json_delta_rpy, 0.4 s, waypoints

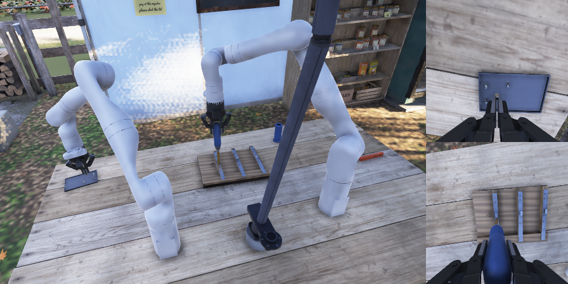R 422 43 990, -1 -1 -100, -15 -99 1, 32. L 533 667 824, 9 2 -100, -21 98 0, 2. Camera -545 268 1596, 81 -17 -56, -24 -97 -5

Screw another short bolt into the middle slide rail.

{"right": {"position": {"x": 0.0, "y": -0.1, "z": 0.0}, "rotation": {"roll": -0.1, "pitch": -0.1, "yaw": 0.0}, "grip": 0.27}, "left": {"position": {"x": -0.2, "y": -0.1, "z": -0.4}, "rotation": {"roll": 0.1, "pitch": -0.1, "yaw": -0.5}, "grip": 0.01}}
